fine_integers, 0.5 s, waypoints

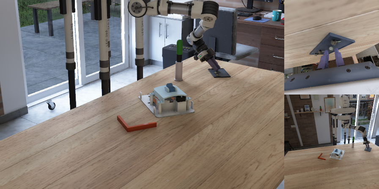R 528 357 29, 74 -1 -67, 2 100 0, 20. Base. Camera 1583 -1709 779, -57 73 -37, 79 61 0
52798,35742,2853,178,23016,-95,2039,0,0,0

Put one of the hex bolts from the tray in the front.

53282,35773,1875,170,23023,-91,39,-3,-21,0
